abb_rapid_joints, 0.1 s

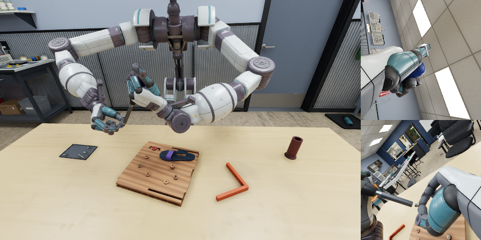R joints 96 63 -99 109 -59 -10 -145, 742 -141 216, 17 94 -29, 98 -18 0, 0, tips 24 48 133, 28 66 135, 9 55 79. L joints 91 30 -91 87 57 62 129, 706 -84 426, -46 -51 72, -87 43 -25, 0, tips 86 -117 98, 31 -43 89, 7 -42 75. Torso joints 468. Base. Camera 1233 127 550, -85 -9 -52, -8 100 -3
T_ROB_R: MoveAbsJ [96.5,63.2,-99.4,108.8,-59.4,-10.5,-145.1], vmax, fine, tool0;
T_ROB_R: g_MoveTo 0.0;
T_ROB_R: Set_thumb [24.2,48.4,133.0];
T_ROB_R: Set_index [27.8,66.4,135.2];
T_ROB_R: Set_middle [8.9,55.4,78.9];
T_ROB_L: MoveAbsJ [90.9,29.7,-91.2,87.2,56.5,62.3,129.2], vmax, fine, tool0;
T_ROB_L: g_MoveTo 0.0;
T_ROB_L: Set_thumb [85.9,-117.0,97.6];
T_ROB_L: Set_index [30.9,-43.1,89.3];
T_ROB_L: Set_middle [7.5,-42.0,74.7];
Set_torso [467.8];
Set_base [0.0,0.0,0.0];

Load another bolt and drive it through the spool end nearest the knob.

T_ROB_R: MoveAbsJ [97.4,63.1,-100.4,109.1,-58.3,-10.9,-145.9], vmax, fine, tool0;
T_ROB_R: Set_thumb [26.2,60.4,127.0];
T_ROB_R: Set_index [30.8,53.4,127.2];
T_ROB_R: Set_middle [8.9,55.4,79.9];
T_ROB_L: MoveAbsJ [91.0,29.7,-91.2,87.2,56.4,62.3,129.1], vmax, fine, tool0;
T_ROB_L: Set_thumb [83.8,-118.2,98.2];
T_ROB_L: Set_index [31.8,-43.9,83.3];
T_ROB_L: Set_middle [7.7,-45.5,69.9];
Set_base [-0.1,-0.1,0.0];
